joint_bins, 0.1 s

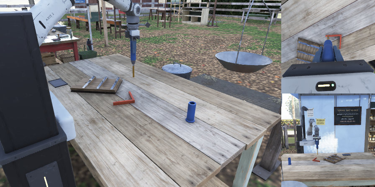R joints 72 49 64 1 67 38, 268 -650 300, 1 0 -100, -94 35 -1, 32. Torso joints 585. Base. Camera -689 23 578, 72 -54 -44, -61 -80 0

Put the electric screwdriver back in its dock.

135 125 131 128 128 121 0 128 128 128 128
